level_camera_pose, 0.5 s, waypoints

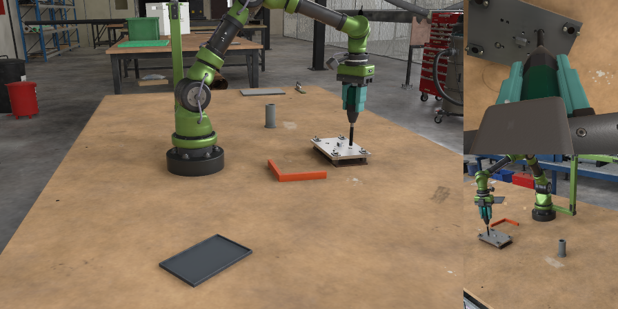R 350 278 1258, 1 100 1, 63 0 -78, 34. Camera 1199, -1 32 95, 100 2 0
R588570564501600501563500422034

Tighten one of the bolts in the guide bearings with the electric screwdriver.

R590566560501600501563500422000
